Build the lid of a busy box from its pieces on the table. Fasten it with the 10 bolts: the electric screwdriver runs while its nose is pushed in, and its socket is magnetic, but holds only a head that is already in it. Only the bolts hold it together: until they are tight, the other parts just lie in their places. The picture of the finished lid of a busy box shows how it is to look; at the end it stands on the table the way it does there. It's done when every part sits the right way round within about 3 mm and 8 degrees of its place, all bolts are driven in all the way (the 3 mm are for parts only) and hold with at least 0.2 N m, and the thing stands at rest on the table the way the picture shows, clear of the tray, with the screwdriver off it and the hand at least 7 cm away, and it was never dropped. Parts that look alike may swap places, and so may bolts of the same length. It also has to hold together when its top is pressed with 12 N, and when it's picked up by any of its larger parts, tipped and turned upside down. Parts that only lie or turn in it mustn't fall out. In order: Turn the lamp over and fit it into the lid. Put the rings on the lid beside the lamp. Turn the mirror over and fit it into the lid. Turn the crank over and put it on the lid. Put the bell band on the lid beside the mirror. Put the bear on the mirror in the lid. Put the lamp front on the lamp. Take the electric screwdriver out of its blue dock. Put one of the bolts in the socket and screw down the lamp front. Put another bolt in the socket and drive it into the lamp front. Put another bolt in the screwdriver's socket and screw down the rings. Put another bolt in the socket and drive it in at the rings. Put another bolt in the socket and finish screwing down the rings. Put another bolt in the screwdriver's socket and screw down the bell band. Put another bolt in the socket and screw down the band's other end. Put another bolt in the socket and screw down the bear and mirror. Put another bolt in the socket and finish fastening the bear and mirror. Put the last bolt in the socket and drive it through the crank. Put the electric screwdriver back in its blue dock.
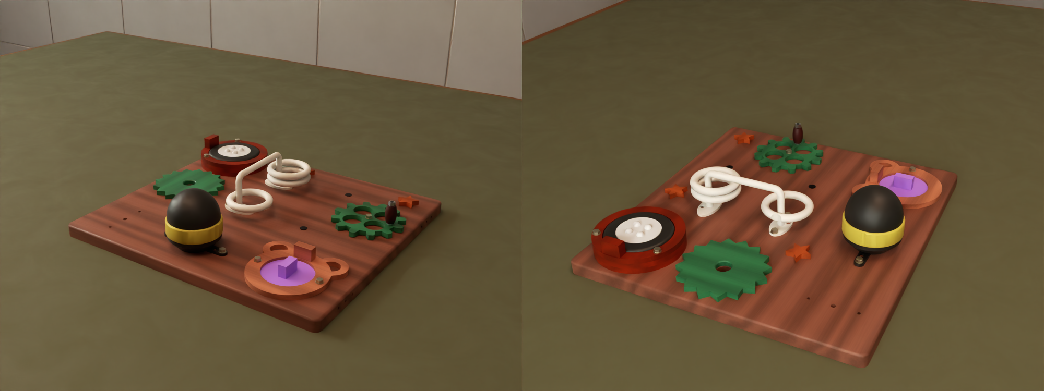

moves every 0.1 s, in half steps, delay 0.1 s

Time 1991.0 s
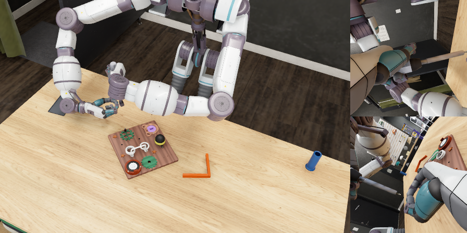C547 R444818572585493552552508415000t524549633i528564635m509554587e378751650 L429775580423535553447511416000t584382598i531458582m507456571e563770521

hold
hold
hold
hold
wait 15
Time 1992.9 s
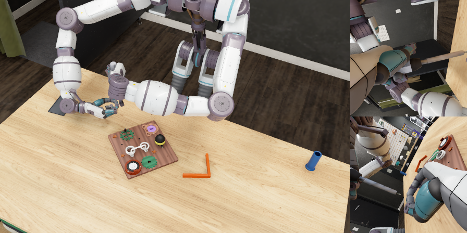C547 R444818572585493552552508415000t524549633i528564635m509554587e378751650 L429775580423535553447511416000t584382598i531458582m507456571e563770521

hold
hold
hold
hold
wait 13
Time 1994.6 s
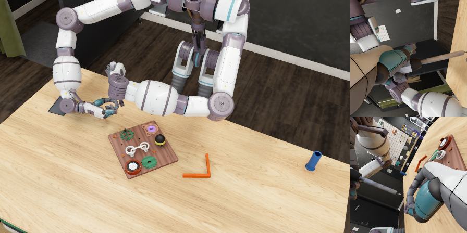C547 R444818572585493552552508415000t524549633i528564635m509554587e378751650 L429775580423535553447511416000t584382598i531458582m507456571e563770521

hold
hold
hold
hold
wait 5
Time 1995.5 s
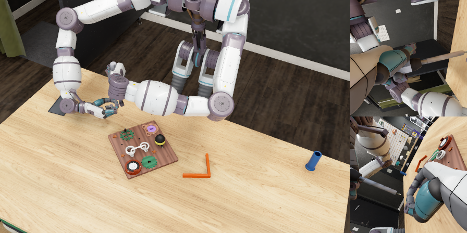C547 R444818572585493552552508415000t524549633i528564635m509554587e378751650 L429775580423535553447511416000t584382598i531458582m507456571e563770521

hold
hold
hold
hold
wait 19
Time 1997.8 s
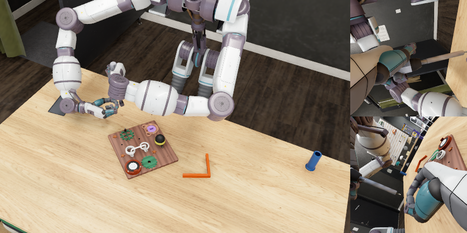C547 R444818572585493552552508415000t524549633i528564635m509554587e378751650 L429775580423535553447511416000t584382598i531458582m507456571e563770521

hold
hold
hold
hold
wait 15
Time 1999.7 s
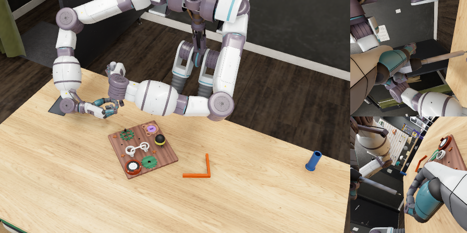C547 R444818572585493552552508415000t524549633i528564635m509554587e378751650 L429775580423535553447511416000t584382598i531458582m507456571e563770521

hold
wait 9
R498502498 L506498498
R494504496 L516496497
R486506492498500500500 L536492493
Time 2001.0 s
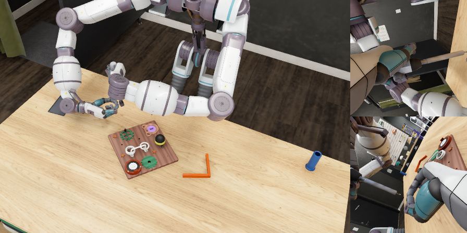C547 R444819571585493552552508415000t524549633i528564635m509554587e378751650 L429775580423535553447511416000t584382598i531458582m507456571e564769521

R476508489498502502500 L558490490500502500500
R466504507496504510500i500501500 L577498485500508500500
R459494543489508522500t500497500i499505500m500500503 L587516481500516500500e560498492
R453488572485510531500t500493500i499509500 L591534479500524498500
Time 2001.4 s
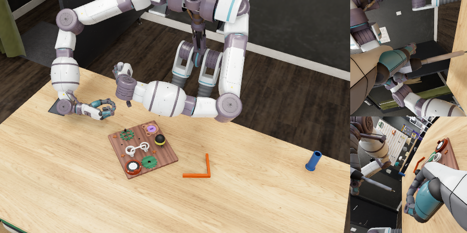C547 R438820571586498551551509414000t524550633i528565635m509554587e376749654 L442774577424535555444510418000t584382598i531458582m507456571e577769519

R451488584485512535500t500492501i499509501m499500503 L591548481500532498500
R451490586485512533500m499500503 L589554483500536498500
R449494586485512533500 L583556481500534498500
R449496582485512534500t500499500m500500502 L571558482500528498500
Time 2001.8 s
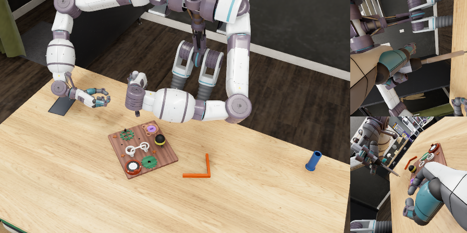C547 R428819588588524542541510409002t524542634i527574636m508554591e372735678 L461783574437534570429510431000t584382598i531458582m507456571e584771519

R447496578485512535500 L556560488500522498500
R446494570485512533500 L540562493498514498500
R440490558487512534500 L526558497498508498500
R435492542489512536500 L518552497
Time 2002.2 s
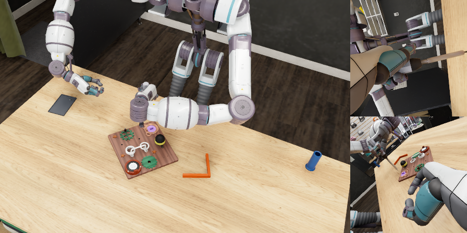C547 R417819603582548530530509405003t524541634i527575636m508554592e374724700 L472796572446534577421510440000t584382598i531458582m507456571e588774521

R429492528489512536500 L512544498
R423494515491510536500 L508532498
R420494505491510536500 L504522500
R418496497491512536500 L502512498
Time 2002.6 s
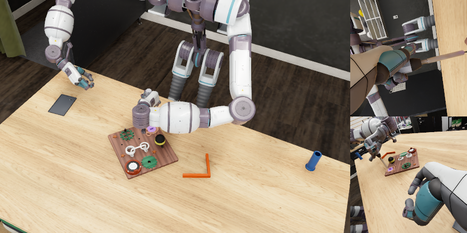C547 R402819608569569520520508402003t524541634i527575636m508554592e378717712 L475804571447534578420511441000t584382598i531458582m507456571e589777523

R416498491493512538500
R420504489493512538500
R428514488493512538500
R436530488495512538500
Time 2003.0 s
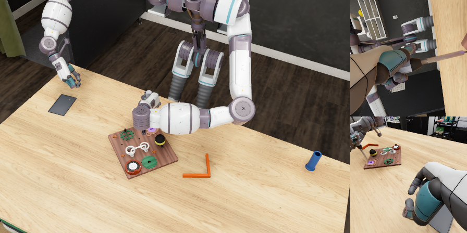C547 R384820605551586510510506401003t524541634i527575636m508554592e380714717 L475805571447534578420511441000t584382598i531458582m507456571e589777523

R446548490495512538500
R458562491495512536500
R470572493497512534500
R482568495497510532500
